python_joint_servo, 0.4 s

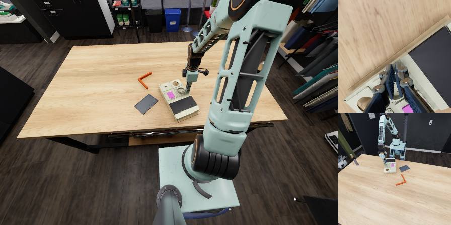R joints 19 34 16 109 -14 39 -80, 494 -46 832, -1 0 -100, -100 7 1, 5. Torso joints 308. Base. Camera -14 129 1427, 50 -5 -87, -9 -100 0
arm.servo_j([0.324, 0.592, 0.278, 1.902, -0.241, 0.682, -1.402])
arm.gripper.move(0.005)
torso.move(0.308)
base.move(0.000, 0.000, 0.000)

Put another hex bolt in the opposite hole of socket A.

arm.gripper.move(0.020)
